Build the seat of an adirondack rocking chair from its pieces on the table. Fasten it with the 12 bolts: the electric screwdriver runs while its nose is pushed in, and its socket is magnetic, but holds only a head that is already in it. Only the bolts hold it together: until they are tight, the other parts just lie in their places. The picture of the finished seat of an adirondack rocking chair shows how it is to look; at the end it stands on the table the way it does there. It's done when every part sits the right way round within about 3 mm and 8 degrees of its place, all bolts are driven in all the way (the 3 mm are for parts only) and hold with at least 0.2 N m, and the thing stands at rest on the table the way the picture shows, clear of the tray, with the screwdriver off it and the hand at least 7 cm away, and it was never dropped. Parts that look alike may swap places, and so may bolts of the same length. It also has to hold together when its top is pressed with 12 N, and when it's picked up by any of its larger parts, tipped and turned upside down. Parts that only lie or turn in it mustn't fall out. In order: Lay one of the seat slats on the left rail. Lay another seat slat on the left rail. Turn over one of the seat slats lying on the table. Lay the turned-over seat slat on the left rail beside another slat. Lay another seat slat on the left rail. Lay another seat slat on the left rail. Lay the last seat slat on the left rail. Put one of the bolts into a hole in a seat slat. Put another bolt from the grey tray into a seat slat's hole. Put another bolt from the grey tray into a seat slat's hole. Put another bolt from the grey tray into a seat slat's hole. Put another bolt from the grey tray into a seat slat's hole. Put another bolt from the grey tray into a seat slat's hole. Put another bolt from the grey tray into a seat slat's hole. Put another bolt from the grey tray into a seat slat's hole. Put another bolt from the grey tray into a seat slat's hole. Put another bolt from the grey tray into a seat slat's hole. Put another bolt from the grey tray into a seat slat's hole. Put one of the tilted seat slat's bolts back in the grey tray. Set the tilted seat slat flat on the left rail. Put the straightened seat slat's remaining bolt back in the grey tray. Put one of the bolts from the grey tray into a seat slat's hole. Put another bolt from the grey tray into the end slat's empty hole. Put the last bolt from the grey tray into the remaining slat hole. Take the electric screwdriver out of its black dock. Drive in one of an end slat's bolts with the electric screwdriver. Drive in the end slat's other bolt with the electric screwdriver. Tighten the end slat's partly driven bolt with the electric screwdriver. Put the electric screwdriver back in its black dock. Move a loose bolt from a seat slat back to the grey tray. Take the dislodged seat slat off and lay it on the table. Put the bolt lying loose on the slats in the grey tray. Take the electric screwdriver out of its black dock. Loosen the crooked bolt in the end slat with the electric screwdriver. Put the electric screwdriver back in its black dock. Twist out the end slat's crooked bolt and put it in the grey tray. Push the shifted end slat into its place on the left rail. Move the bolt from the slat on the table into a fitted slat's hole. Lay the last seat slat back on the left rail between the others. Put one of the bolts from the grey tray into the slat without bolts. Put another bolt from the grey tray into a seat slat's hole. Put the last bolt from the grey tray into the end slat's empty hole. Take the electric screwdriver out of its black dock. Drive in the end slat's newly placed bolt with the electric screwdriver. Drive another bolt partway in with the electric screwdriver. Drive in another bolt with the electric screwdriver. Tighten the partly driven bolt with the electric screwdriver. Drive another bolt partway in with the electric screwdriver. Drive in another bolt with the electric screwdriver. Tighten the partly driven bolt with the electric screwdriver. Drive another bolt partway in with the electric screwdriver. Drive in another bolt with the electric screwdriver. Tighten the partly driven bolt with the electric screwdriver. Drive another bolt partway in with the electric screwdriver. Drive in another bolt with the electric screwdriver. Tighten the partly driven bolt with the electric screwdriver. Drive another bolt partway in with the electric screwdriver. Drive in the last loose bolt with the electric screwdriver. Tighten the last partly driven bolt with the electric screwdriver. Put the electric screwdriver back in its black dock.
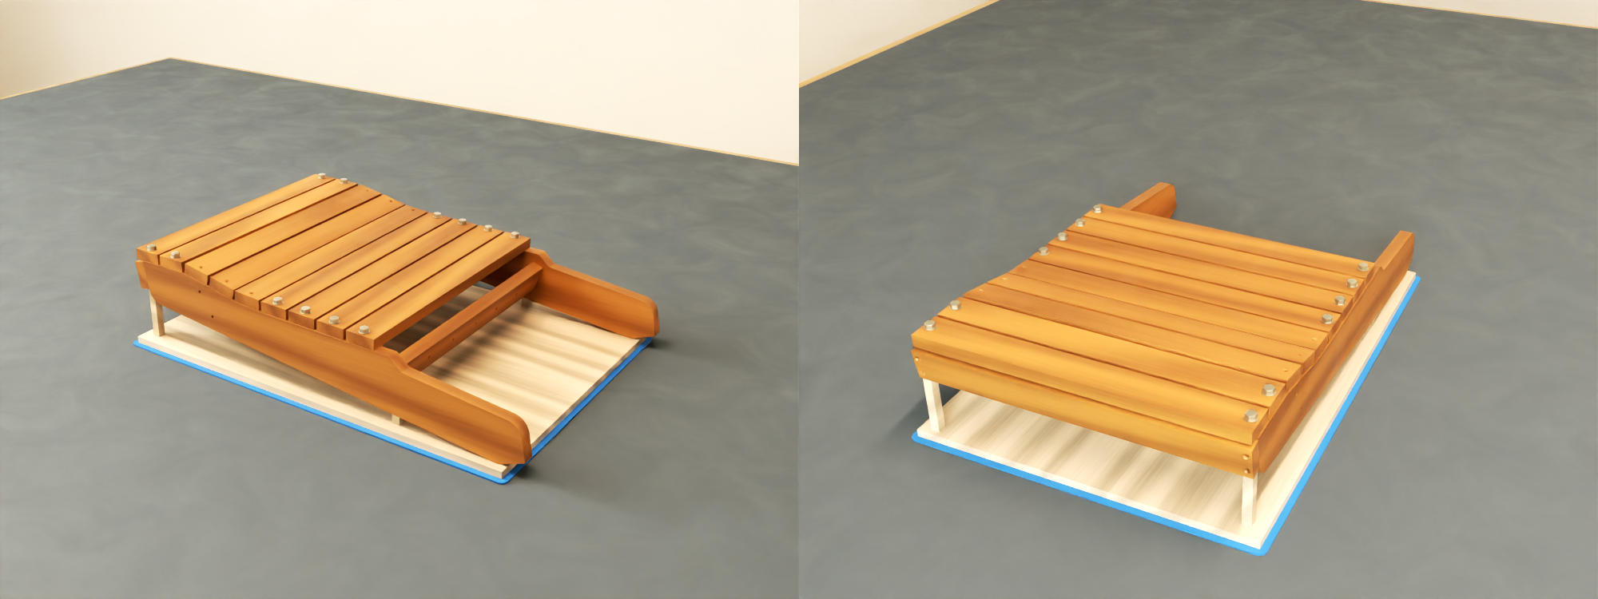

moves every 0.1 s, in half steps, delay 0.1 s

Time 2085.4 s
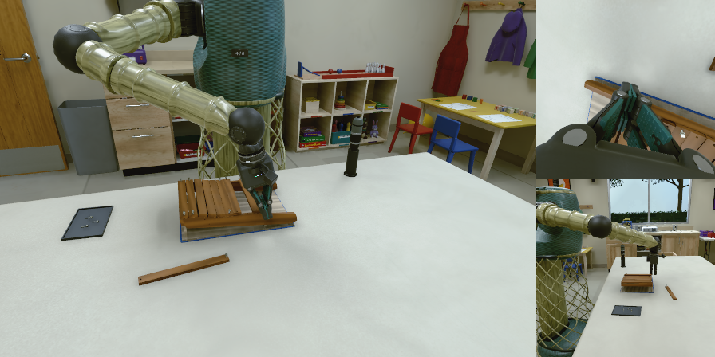C526 R499611436520598506406521475000e381520475

hold
R482532495498498502500
R480532495498498498500
R480532495498498496500
R480532495500500498500
